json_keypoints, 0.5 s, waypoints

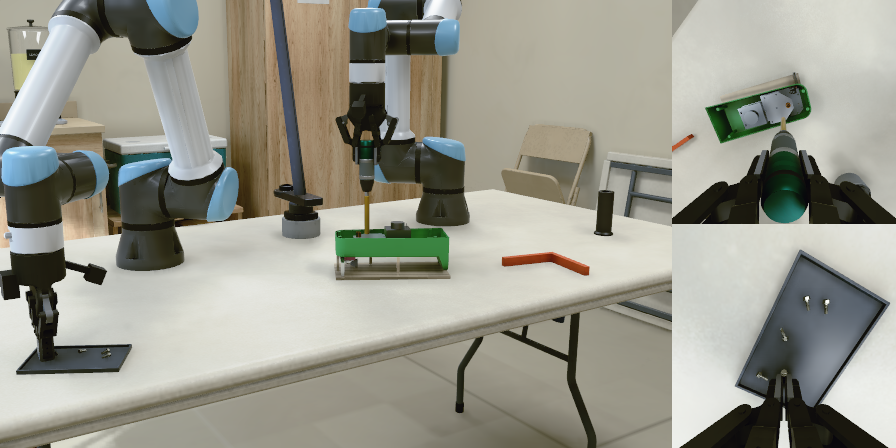R 539 -732 28, 0 0 -100, 100 -1 0, 2. L 348 -25 252, 0 0 -100, -71 -71 0, 33. Camera 1699 -909 452, -84 50 -21, 51 86 0
{"right": {"points": [539.6, -731.8, 148.4, 528.3, -732.2, 28.4, 550.4, -732.4, 28.4]}, "left": {"points": [348.1, -24.8, 371.9, 329.3, -43.4, 252.0, 366.6, -6.0, 251.9]}}

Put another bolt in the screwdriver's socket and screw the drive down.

{"right": {"points": [539.4, -731.6, 148.4, 529.2, -732.2, 28.4, 549.5, -732.4, 28.4]}, "left": {"points": [348.1, -24.5, 367.6, 332.0, -39.6, 247.7, 362.7, -8.9, 247.5]}}
